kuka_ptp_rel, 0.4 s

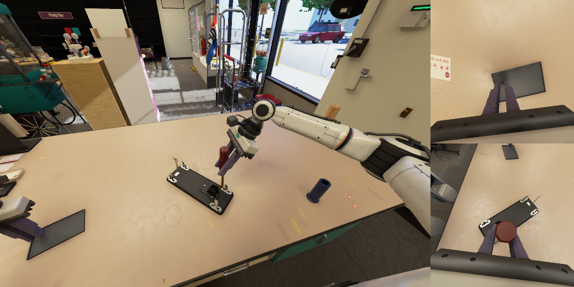R joints 70 46 -68 94 98 -77 -48, 493 -128 154, 0 50 -87, 100 1 1, 30. L joints 39 58 -34 71 -116 91 14, 470 519 29, 0 1 -100, 24 -97 -1, 14. Torso joints 352. Base. Head -14 40. Camera 152 -21 572, 75 -19 -64, -25 -97 0

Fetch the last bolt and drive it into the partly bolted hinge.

R: PTP_REL {A1 -0.40, A2 0.02, A3 -0.08, A4 0.02, A5 -0.23, A6 0.35, A7 -0.16}
R: GRIP(0.1)
L: PTP_REL {A1 2.33, A2 1.43, A3 -4.15, A4 0.17, A5 2.11, A6 -1.79, A7 -35.24}
L: GRIP(10.7)
